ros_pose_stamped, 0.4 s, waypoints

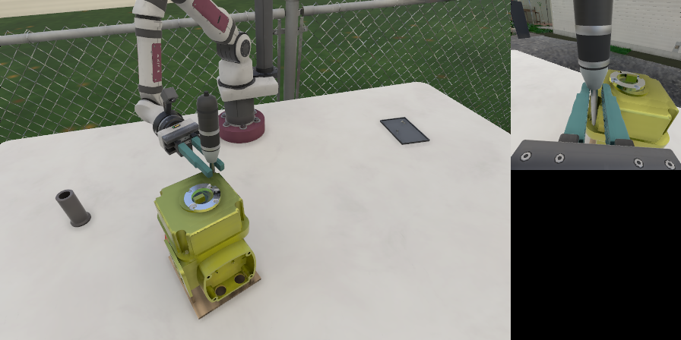R 434 -124 206, 87 48 -14, 48 -88 0, 17. Camera 866 -125 561, -74 15 -65, 22 97 -4
pose: {position: {x: 0.4340, y: -0.1240, z: 0.2062}, orientation: {x: -0.732, y: -0.188, z: -0.634, w: 0.163}}
gripper: {position: 0.0168}

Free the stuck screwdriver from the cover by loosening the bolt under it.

pose: {position: {x: 0.4340, y: -0.1252, z: 0.2057}, orientation: {x: -0.751, y: -0.085, z: -0.650, w: 0.074}}
